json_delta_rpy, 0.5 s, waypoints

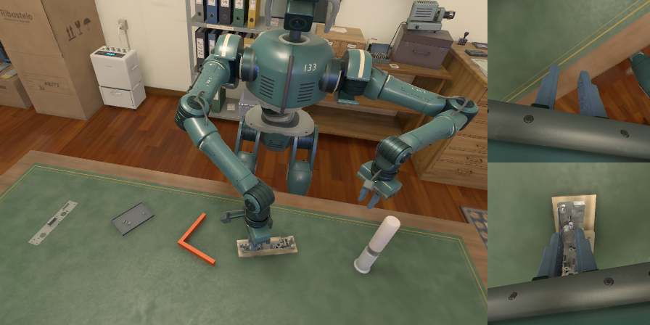R 534 -27 47, -1 1 -100, -89 -46 1, 16. L 370 300 132, -1 0 -100, -77 -64 0, 25. Base. Camera 999 -20 796, -73 -9 -68, -17 98 6

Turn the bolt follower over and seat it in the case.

{"right": {"position": {"x": 0.1, "y": 0.1, "z": -2.2}, "grip": 0.00}, "left": {"position": {"x": 0.0, "y": 0.1, "z": -0.2}}}
